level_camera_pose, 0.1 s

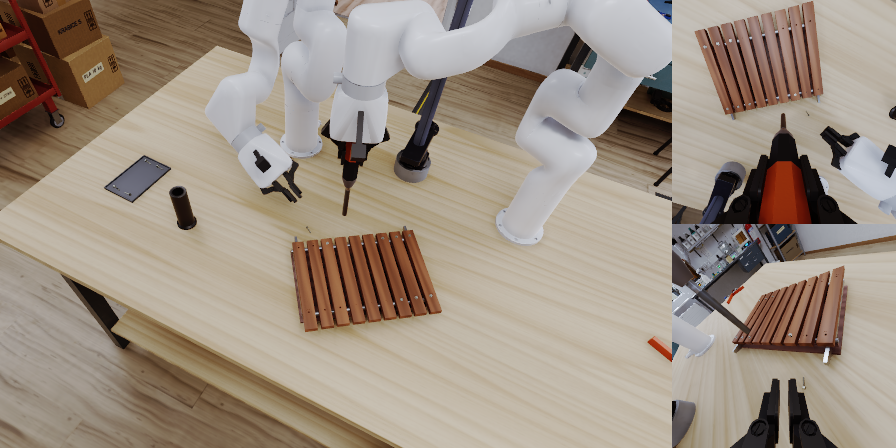R -48 785 722, 69 47 -56, -72 51 -46, 8. L 79 589 658, -1 100 1, -100 -1 3, 30. Camera 887, 6 78 62, 100 -8 0
R488696430569547444428551454008 L520647414499600501400499503030

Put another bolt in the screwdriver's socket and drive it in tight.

R489697429564557448428568487015 L529647410499600502400499503000
